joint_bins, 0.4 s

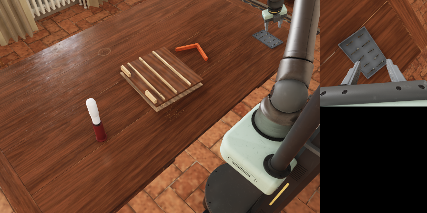R joints 62 54 14 72 -35 47 5, 403 -589 90, -6 -32 -95, -60 -75 29, 58. Torso joints 489. Base. Camera -114 730 963, 47 -43 -77, -68 -73 0

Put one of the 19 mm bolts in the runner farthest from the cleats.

122 122 124 143 105 117 100 120 128 128 128 128
